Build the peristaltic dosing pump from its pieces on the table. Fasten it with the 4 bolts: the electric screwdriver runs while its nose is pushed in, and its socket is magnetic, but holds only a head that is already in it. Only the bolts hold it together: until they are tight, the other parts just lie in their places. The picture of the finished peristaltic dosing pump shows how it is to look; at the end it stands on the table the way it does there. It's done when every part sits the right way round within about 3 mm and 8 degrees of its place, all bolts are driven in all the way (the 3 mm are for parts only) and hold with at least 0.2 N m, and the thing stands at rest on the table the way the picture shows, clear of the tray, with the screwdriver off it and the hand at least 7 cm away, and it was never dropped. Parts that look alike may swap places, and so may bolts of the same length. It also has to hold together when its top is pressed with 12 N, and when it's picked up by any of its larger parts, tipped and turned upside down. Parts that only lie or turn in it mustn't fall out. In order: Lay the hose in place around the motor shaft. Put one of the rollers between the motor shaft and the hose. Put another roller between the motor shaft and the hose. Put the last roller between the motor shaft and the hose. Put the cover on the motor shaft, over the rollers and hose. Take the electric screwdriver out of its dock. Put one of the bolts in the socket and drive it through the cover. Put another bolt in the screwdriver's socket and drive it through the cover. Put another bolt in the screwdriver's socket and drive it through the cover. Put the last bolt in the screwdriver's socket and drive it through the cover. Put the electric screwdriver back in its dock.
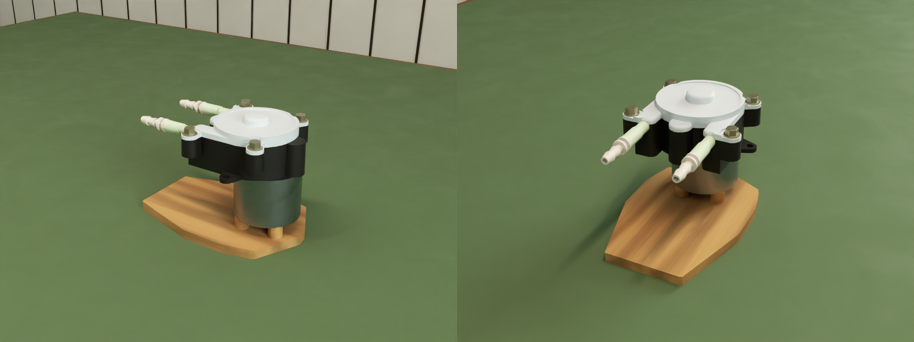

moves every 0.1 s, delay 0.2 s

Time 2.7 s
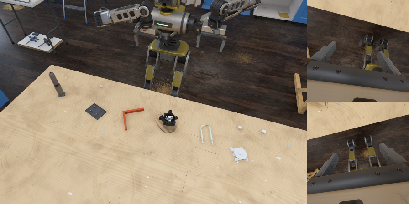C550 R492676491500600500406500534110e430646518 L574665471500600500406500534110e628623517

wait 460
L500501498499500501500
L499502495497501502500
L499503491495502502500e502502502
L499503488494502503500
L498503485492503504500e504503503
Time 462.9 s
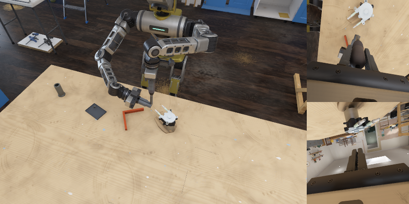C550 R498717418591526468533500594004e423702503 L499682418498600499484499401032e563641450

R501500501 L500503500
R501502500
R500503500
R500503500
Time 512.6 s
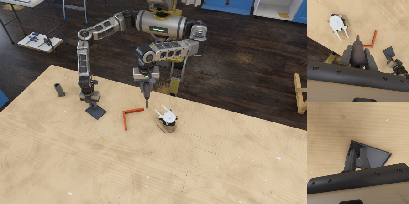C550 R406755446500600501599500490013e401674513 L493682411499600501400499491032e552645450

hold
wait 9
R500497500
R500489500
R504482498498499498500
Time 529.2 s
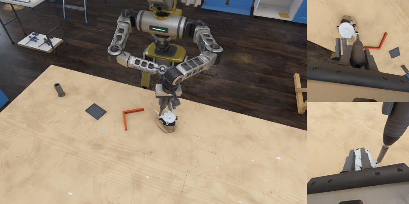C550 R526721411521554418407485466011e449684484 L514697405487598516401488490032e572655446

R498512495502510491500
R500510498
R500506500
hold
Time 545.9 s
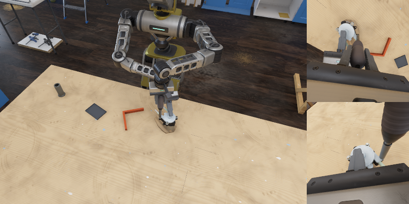C550 R525730409516553417402500481000e452693487 L510702410499600501400500490032e572654446

L499487500
L499487500
R498506500 L501491499
R499503500 L501488499
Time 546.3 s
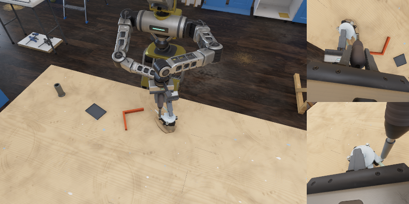C550 R525730409516553417402500481000e452693487 L509699411498600502400499491032e571652447

R498497501e498494498 L500485500
R498490504 L500485501
R497483509 L499490501
R497482518 L500495500
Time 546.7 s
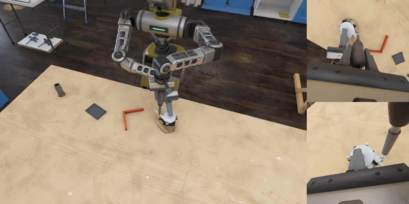C550 R525729409516554417402500481000e451692486 L509694411498600502400499491032e571650447

R497485518
R497490512 L500499500
R499495505
hold
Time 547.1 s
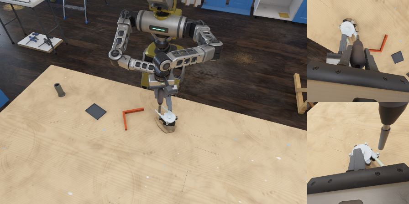C550 R523722415516554417402500481000e447689486 L509692411499600502400499491032e571649447

hold
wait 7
R500498499499498501500
R501494497497496502500
R501490496495493504500
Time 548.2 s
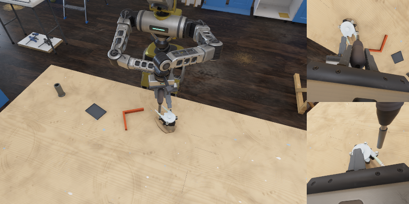C550 R523721416516554417402500481000e446689486 L509692411499600502400499491032e571649447

R502486494492491506500
R502482493490488508500e491494500
R503479493488486510500
R503474493485484511500e488493502
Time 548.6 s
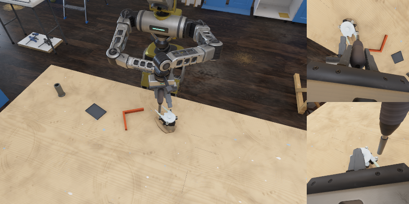C550 R524716414522548415405491470000e443686486 L509692411499600502400499491032e571649447

R504471494482482514500e486493502
R504468496480480516500e485492503
R505466498477479519500e484489503
R505462502474478521500e483487504
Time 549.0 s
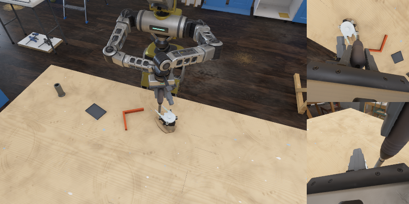C550 R525707411534535413416469455000e439683487 L509692411498600502400499491032e571649447

R505463508471478523500e481488505
R505461512468477525500e480486506
R505464517465477527500
R503465522462477529500e480485508
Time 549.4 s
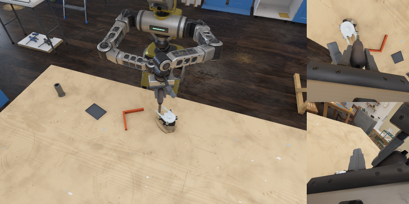C550 R527689413556514419453424454000e430676489 L509692411499600502400499490032e571649447

R502470528460477530500
R500474533458477530500
R498480537455477531500
R495487540454476531500
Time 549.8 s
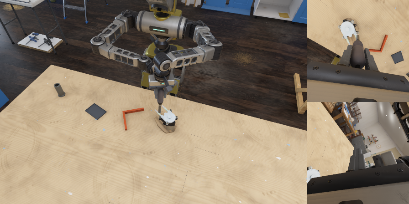C550 R528675423578503438503400499000e421668493 L509692411499600502400499491032e570650447

R491493542453476531500e480486515
R487499543453475531500
R482505543452474530500e481483517
R476514541454473529500 Le499504501
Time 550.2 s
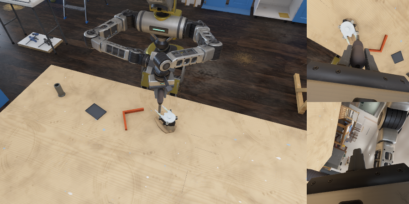C550 R526671438592508462531426559000e415664498 L509692411499600502400499491032e571649447

R471516539455471529500e484486520
R466519536457470529500e485483520
R462518532460470527500
R457521529463469527500e486487520
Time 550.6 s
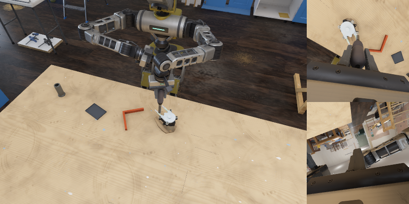C550 R514676458592537489510504599000e405656508 L509692411499600502400499491032e570650447

R453522525467469527500
R451519522471469526500e489489521
R449517520475469525500
R448514517479470524500e491491520
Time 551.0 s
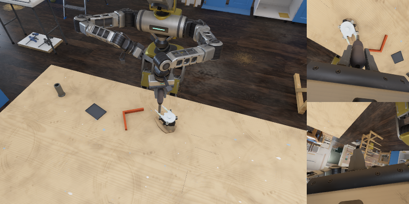C550 R498684468577564499464545582000e400652515 L509692411498600502400499491032e571649447

R449510516482472523500
R451507514486474522500
R453505513489476521500
R456503512492478520500
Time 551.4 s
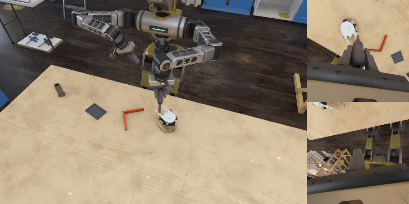C550 R476690476549587501420545540000e396649524 L509692411498600502400499491032e571649447

R460500511494480518500
R465498510496483515500
R469497509498486513500e497495511
R473497508499488512500
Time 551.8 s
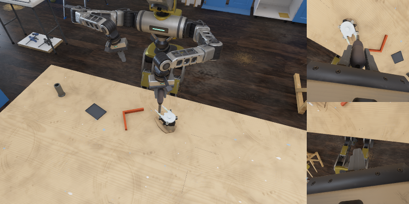C550 R455691482519598500402519501000e393648532 L509692411498600502400499491032e571649447

R479497506499490510500
R484498505500493507500
R489498504500495505500
R494499502500497503500
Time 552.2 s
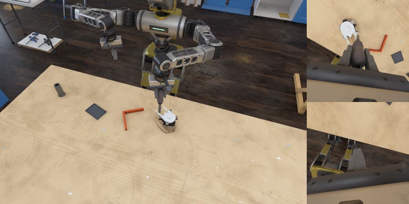C550 R445690484505600500401505486000e392647535 L509692411498600502400499491032e571649447

R498499501
hold
hold
hold
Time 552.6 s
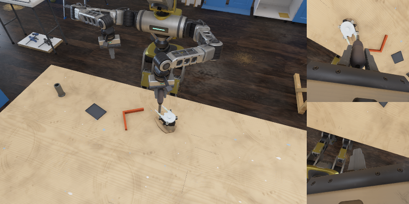C550 R442689486500600500402500481000e392647536 L509692411499600502400499491032e571649447

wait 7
L501499502
L503498504
L508493510
L513489518
R500500500 L518486526499500499500
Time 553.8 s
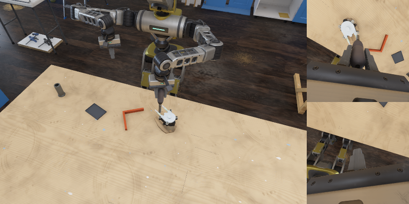C550 R442689486500600500402500481000e392647536 L510692411499600502400499491032e572649447

L523485532
L526485535
L527487536
L527493536
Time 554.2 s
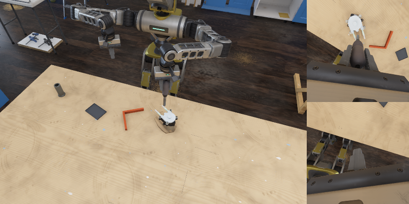C550 R442689485500600500402500481000e392647536 L519686424499600500400499491032e586647450

L526501536e532500513
L525508535500500499500
L524511533
L521511530
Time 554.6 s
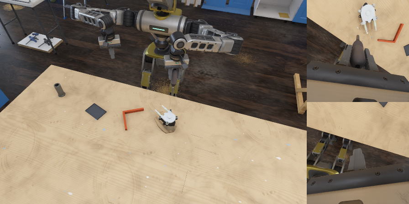C550 R442689485500600500402500481000e392647536 L530684439499600500400499491032e600647456

L517509526
L511505517
L505502509
hold
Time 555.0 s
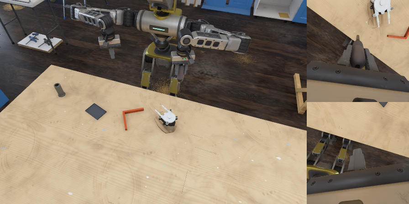C550 R442689485500600500402500481000e392647536 L538689451500600500400500491032e608650460

L500499501
hold
L500499500
hold
hold
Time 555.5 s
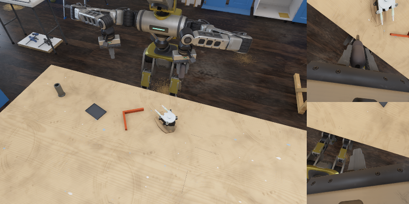C550 R442689485500600500402500481000e392647536 L539689452500600500400500491032e609650460

hold
R499500501 L499499500 B495500495
R497500504500501500500 L495499499500501500500 B485500485
R493500510500503500500 L489499499499503500500 B473501473
R490499514500505500500 L485498500499505500500 B462501463
R490499515500505500500 L483498500500505500500 B452502454
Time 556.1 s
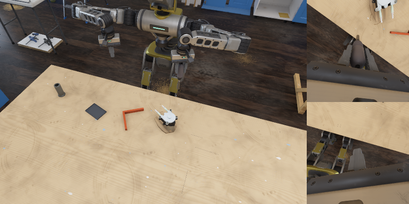C550 R440689492500600501401500485000e392647542 L536689454500600501400500494032e607650461

R491499515499504500500 L483499501500504500500 B444503446
R492500514499504500500 L485499502499504500500 B439503439
R494500512500504500500 L488499502499504501500e489495498 B435504435
R496500509 L491499501 B434504434
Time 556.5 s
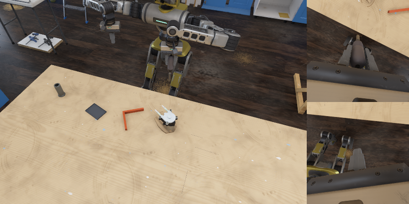C550 R438689530500600500400500506000e399649583 L523689473501600500401501516032e595649465

R499499505500501501500 L496499501500501500500 B434504435
B437504437
R501500498 L502499499 B442503442
R502500494501499500500 L505499497500499500500 B448503448
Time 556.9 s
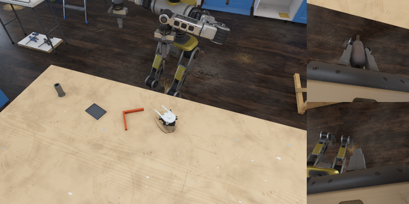C550 R446689575500600500404500529000e420651636 L517689500500600499407500538032e585647477

R502500490501498499500 L508500496501498500500 B456502457
R502500487500497499500 L511500494501496500500 B466501466
R502500484500496500500 L514500493500496500500 B478500477
R501501482500495500500e496492483 L515500492500496500500 B490500489
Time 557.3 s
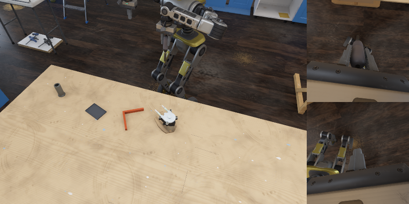C550 R460689602500600500409500541000e443650669 L521689520500600500413500549032e584648488

R501501482500495500500 L515500492500495500500 B501500494
R501500487500497500500 L510500494 B511500488
R500501499500500500500 L500500499 B520500476
R498501510500503500500 L490499504500503499500 B529499463
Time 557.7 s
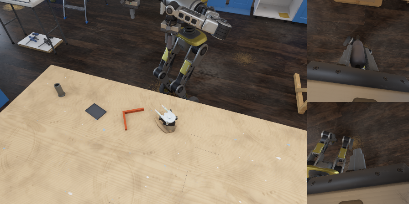C550 R462689601500600500408500538000e447647670 L525689519499600500412500547032e589649489

R498501515500504500500 L485499506500505499500 B538498453
R499500516500504500500 L484499507500505500500 B545497443
R500500515500505499500 L486500507500504500500 B551497436
R501500513500504499500 L488500507500504500500 B556497429
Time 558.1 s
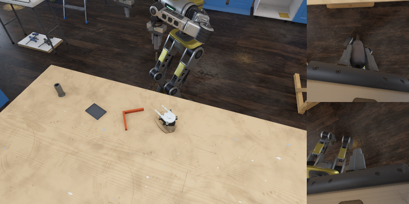C550 R449689610500600500416500554000e446649681 L496689519500600500422500562032e554648478

R502500510500503500500 L490499506500504500500 B560496424
R502500508500503500500 L492499505500503500500 B563495421
R502500507 L495499504 B564495421
R501500504500501500500 L498499503500501501500 B563496422
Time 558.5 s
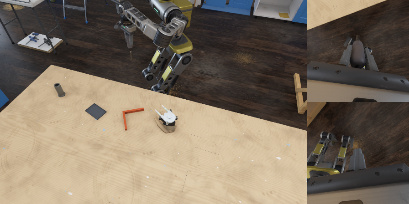C550 R432689625500600500434500575000e446651695 L452689525500600500442500581032e498648472

B560496424
R500500499 L502499499 B556496428
R498500497500499500500 L503499498500499500500 B552496435
R496500495500497500500 L504499495500497500500 B546497443
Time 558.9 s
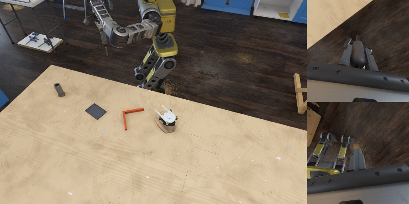C550 R416689641500600500454500589000e446651705 L412689538500600500462500593032e446648476

R495500492500496500500 L505499491500496500500 B538498452
R494500490500496500500 L507499489500496500500 B530499462
R493499489500496500500 L508498487500496500500 B521500473
R491500488501496500500 L508499485500496500500 B512500485
